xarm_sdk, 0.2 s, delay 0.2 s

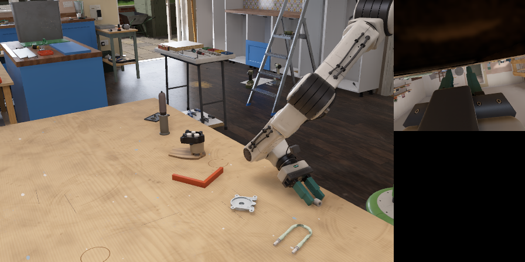R 578 46 19, -2 88 -47, -100 -2 0, 33. Base. Camera 1373 788 645, -45 -82 -36, -87 49 -4
arm.set_servo_cartesian([578.3, 46.2, 19.1, -180.0, 62.0, -88.9])
arm.set_gripper_position(303)
base.move(0.0, 0.0, 0.0)

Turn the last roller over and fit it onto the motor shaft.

arm.set_servo_cartesian([578.3, 46.1, 19.0, -180.0, 62.0, -88.9])
arm.set_gripper_position(4)
base.move(0.0, 0.2, 0.0)
